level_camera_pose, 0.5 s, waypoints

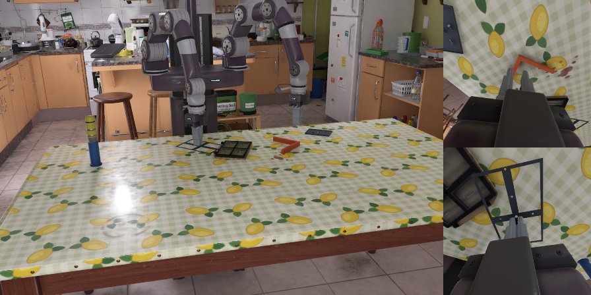R -110 530 1603, 0 100 0, -56 0 -83, 5. L 311 492 1737, 0 100 0, -46 0 -89, 20. Base. Camera 602, -1 33 94, 100 3 0
R473633651500600500444500417005 L578623684500600500454500411020 B500500500

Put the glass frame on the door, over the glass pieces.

R484632656500600500503500400000
